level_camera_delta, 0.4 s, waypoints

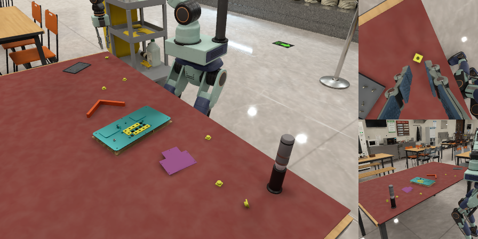R -481 578 1711, 1 100 -1, 90 -1 43, 29. Base. Camera 671, 0 56 83, 100 1 0

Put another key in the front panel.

R498536502501553501500
